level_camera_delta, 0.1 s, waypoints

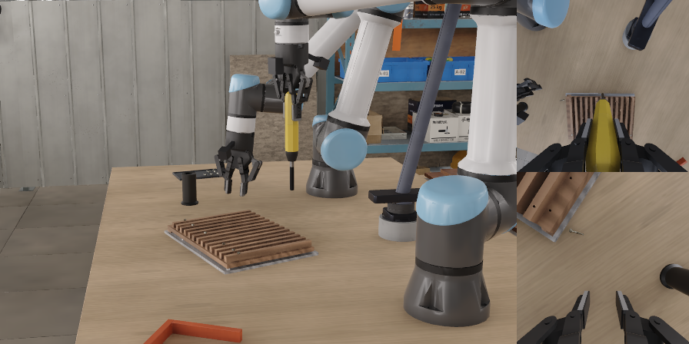R -62 479 1882, -9 99 -5, -90 -6 43, 36. L 76 236 1638, 2 100 1, 50 0 -86, 29. Camera 539, 0 23 97, 100 0 0

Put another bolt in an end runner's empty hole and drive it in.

R507501474495506499500 L500499500500501500491
